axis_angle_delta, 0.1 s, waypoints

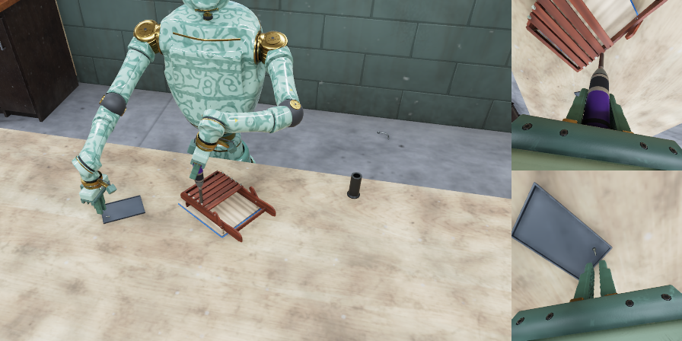R 624 -261 39, 0 0 -100, 100 -6 0, 10. L 557 79 217, 3 -35 -94, 100 8 0, 32. Base. Camera 1659 533 1214, -74 -17 -65, -22 98 0

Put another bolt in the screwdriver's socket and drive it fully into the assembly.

right position: -0.1 0.1 0.0; rotation: 1.00 -0.04 0.09 0.5
left position: -0.1 0.0 0.0; rotation: -0.85 0.15 0.51 0.5; gripper: 0.0
base: 0.0 0.0 0.0
